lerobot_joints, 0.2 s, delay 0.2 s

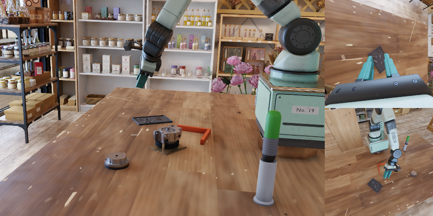R joints 4 41 8 110 98 -34 62, 535 -113 187, 35 -46 -81, 11 -84 53, 31. Camera 312 1167 430, 10 -96 -26, -99 -11 3
{"j1.pos": 3.5, "j2.pos": 40.9, "j3.pos": 7.9, "j4.pos": 110.3, "j5.pos": 98.2, "j6.pos": -33.6, "j7.pos": 61.9, "grip.pos": 32}

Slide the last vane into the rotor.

{"j1.pos": 8.9, "j2.pos": 41.5, "j3.pos": 11.7, "j4.pos": 121.3, "j5.pos": 47.7, "j6.pos": -37.7, "j7.pos": 110.2, "grip.pos": 29}
